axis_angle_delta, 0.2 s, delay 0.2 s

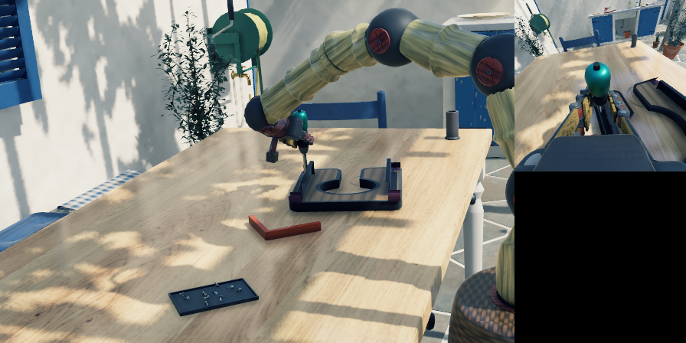R 640 -527 139, -3 -90 -43, -99 7 -9, 30. Base. Camera 21 1320 591, 36 -89 -26, -93 -36 -8

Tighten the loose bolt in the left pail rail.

position: -0.3 1.4 -0.2; rotation: -0.99 -0.14 -0.03 4.9; gripper: 0.0
base: 0.0 0.0 0.0
